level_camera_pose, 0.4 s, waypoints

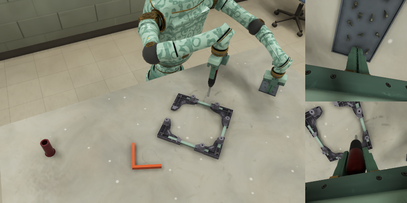R 279 803 875, 0 100 0, 51 0 86, 32. L 667 1071 1027, 1 100 -1, 92 -1 -39, 2. Base. Camera 1086, 0 75 66, 100 0 0
R570701469500600500551500586032 L667768507501600499592499461002 B500500500

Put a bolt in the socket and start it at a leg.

R570701469500600500551500586000 L667765507500600499592499460000
